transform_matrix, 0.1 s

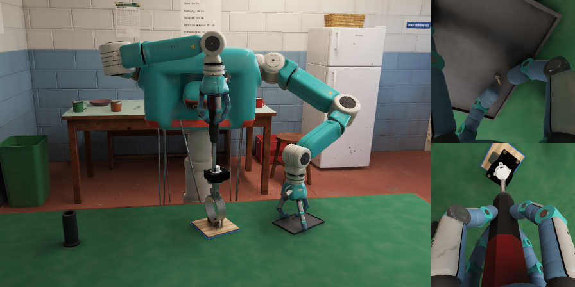R 428 24 356, -2 2 -100, 97 24 -2, 21, tips 0 -17 123, 18 0 122, 0 18 123, -16 0 123. L 374 294 9, 0 0 -100, 17 -99 0, 18, tips 0 16 111, 90 0 114, 0 -16 111, -95 0 110. Base. Camera 1522 -62 587, -96 8 -27, 8 100 1
right matrix: -0.238 0.971 -0.022 0.428 0.971 0.239 0.017 0.024 0.021 -0.018 -1.000 0.356; gripper: 0.021; thumb: 0.000 -0.017 0.123; index: 0.018 0.000 0.122; middle: 0.000 0.018 0.123; ring: -0.016 0.000 0.123
left matrix: 0.986 0.167 -0.001 0.374 0.167 -0.986 0.001 0.294 0.000 -0.001 -1.000 0.009; gripper: 0.018; thumb: 0.000 0.016 0.111; index: 0.090 0.000 0.114; middle: 0.000 -0.016 0.111; ring: -0.095 0.000 0.110
base: 0.000 0.000 0.000

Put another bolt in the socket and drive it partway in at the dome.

right matrix: -0.238 0.971 -0.021 0.428 0.971 0.239 0.017 0.025 0.021 -0.017 -1.000 0.355; gripper: 0.006; thumb: 0.000 0.002 0.111; index: -0.012 0.007 0.103; middle: 0.001 -0.014 0.101; ring: 0.013 0.007 0.104
left matrix: 0.991 0.133 0.000 0.374 0.133 -0.991 0.004 0.293 0.001 -0.004 -1.000 0.003; index: 0.094 0.000 0.110; ring: -0.096 0.000 0.108
